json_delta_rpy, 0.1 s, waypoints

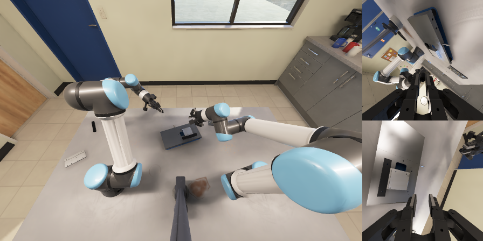R 428 -86 945, 40 46 -79, 67 43 60, 26. L 530 151 935, -62 -72 -30, 69 -31 -66, 12. Camera -86 -1 1616, 60 -1 -80, -1 -100 0

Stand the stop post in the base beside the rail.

{"right": {"position": {"x": 27.4, "y": 20.5, "z": 35.8}, "rotation": {"roll": 7.9, "pitch": -12.1, "yaw": 3.7}, "grip": 0.31}, "left": {"position": {"x": 8.6, "y": -34.4, "z": 16.4}, "rotation": {"roll": 0.3, "pitch": 18.8, "yaw": 3.0}, "grip": 0.09}}
